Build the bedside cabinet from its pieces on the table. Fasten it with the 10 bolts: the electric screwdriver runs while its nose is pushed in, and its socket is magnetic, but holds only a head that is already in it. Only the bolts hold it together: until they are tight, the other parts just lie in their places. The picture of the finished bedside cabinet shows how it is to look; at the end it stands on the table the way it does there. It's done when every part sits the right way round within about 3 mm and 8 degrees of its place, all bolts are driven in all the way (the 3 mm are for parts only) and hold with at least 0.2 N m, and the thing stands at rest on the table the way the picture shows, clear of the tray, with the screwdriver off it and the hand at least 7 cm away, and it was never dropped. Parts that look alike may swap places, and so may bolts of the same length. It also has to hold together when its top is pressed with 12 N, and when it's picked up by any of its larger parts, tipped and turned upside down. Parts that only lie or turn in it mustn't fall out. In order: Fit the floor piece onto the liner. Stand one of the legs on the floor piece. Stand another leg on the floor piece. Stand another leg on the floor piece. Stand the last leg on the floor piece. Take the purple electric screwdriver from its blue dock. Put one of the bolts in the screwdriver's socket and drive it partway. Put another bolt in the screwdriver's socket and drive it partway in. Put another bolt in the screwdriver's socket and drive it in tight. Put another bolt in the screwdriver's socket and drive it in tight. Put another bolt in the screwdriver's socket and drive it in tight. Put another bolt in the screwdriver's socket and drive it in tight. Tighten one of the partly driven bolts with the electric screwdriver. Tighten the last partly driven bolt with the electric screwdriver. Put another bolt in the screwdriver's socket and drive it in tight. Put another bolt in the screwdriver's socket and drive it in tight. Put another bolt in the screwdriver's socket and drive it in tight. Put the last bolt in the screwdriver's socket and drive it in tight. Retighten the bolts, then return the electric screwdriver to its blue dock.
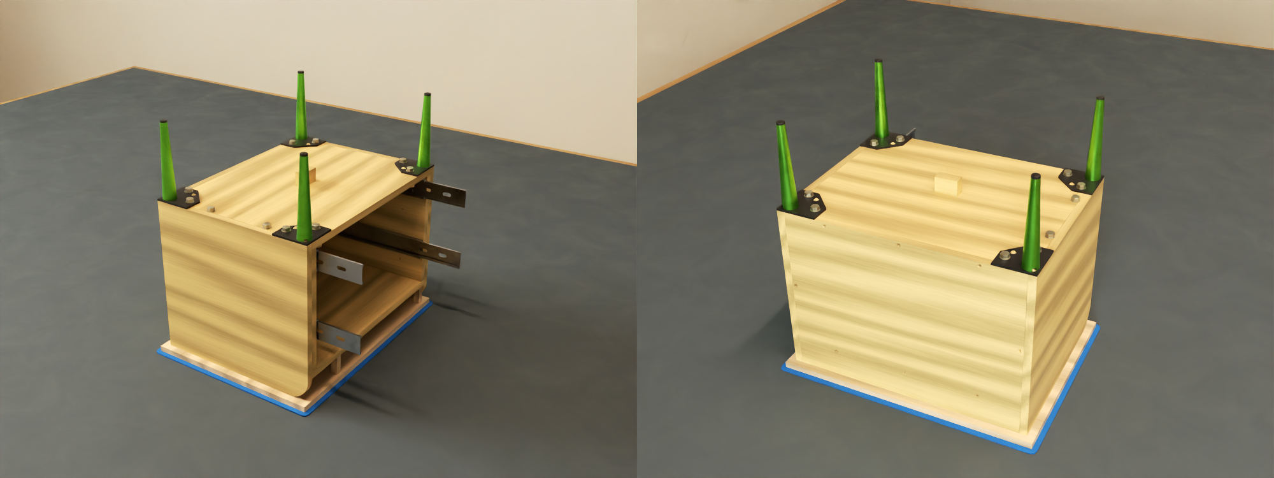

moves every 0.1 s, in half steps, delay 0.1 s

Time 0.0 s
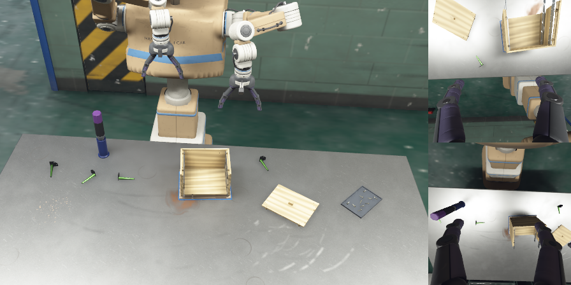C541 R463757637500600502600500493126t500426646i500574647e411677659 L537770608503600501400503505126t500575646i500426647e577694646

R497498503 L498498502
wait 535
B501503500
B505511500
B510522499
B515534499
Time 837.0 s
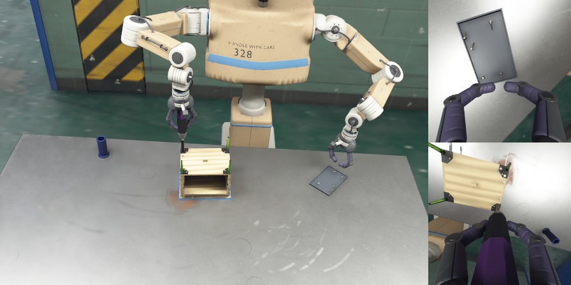C541 R483784597499600503402500479026t500475645i500517646e444701624 L642839606491599491443502582013t500515630i500485630e685757650

hold
R498504504
R498506504
hold
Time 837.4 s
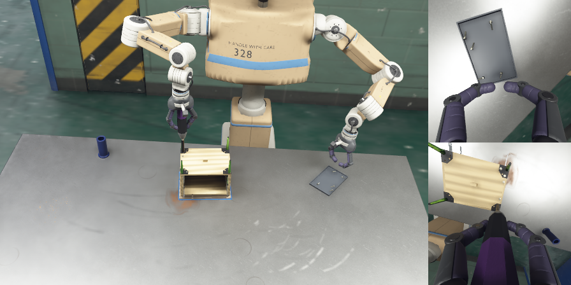C541 R483784597499600503402500479026t500475645i500517646e444701624 L642839606491599491443502582013t500515630i500485630e685757650

R498504504
hold
R498504504
hold
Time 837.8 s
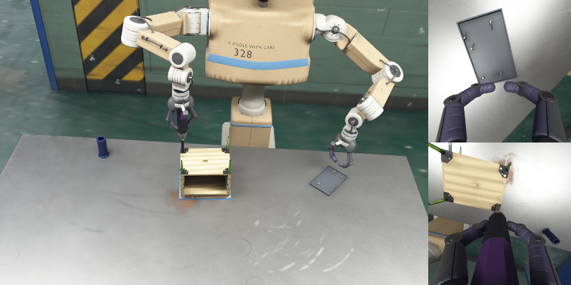C541 R483784597499600503402500479026t500475645i500517646e444701624 L642839606491599491443502582013t500515630i500485630e685757650

hold
hold
hold
R498506504
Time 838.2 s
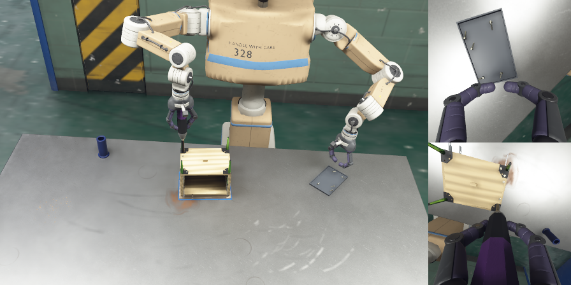C541 R483784597499600503402500479026t500475645i500517646e444701624 L642839606491599491443502582013t500515630i500485630e685757650

hold
R498504504
hold
hold
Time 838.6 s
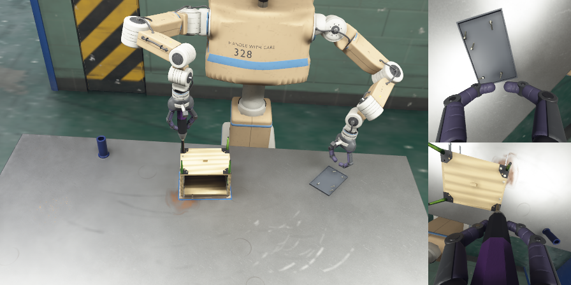C541 R483785597499600503402500479026t500475645i500517646e444701624 L642839606491599491443502582013t500515630i500485630e685757650

hold
R498506504
R498504504
hold
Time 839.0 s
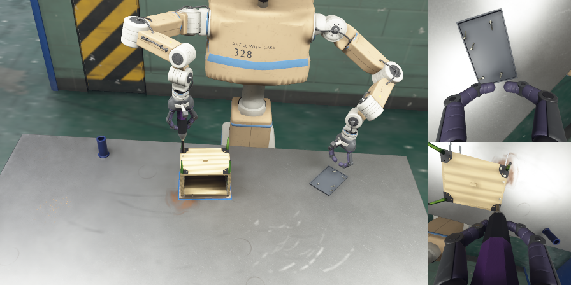C541 R483785597499600503402500479026t500475645i500517646e444701624 L642839606491599491443502582013t500515630i500485630e685757650

R498504504 L498500502
L498516504
L496536506498500500500
L496544504
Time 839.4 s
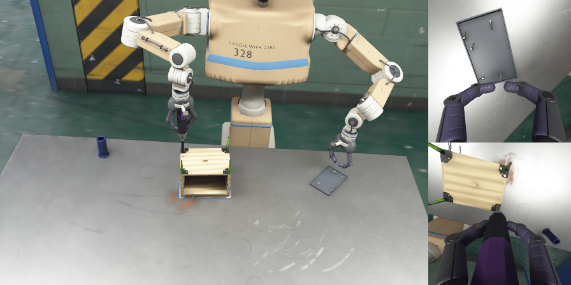C541 R483785597499600503402500479026t500475645i500517646e444701624 L641840606491599491443502582013t500515630i500485630e685758651

L496542504
L498534502
R498504502 L498524504
L498512502
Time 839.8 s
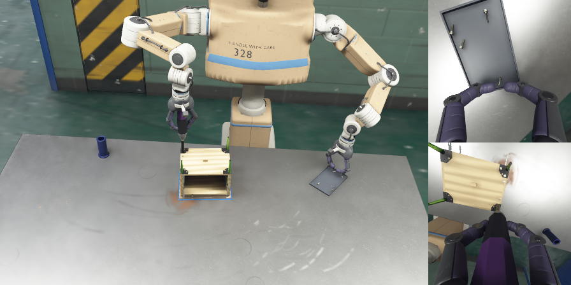C541 R483785597499600503402500479026t500475645i500517646e444701624 L641849606490599491443502582013t500515630i500485630e683762652

hold
Ri500463479
Rt500527489
hold
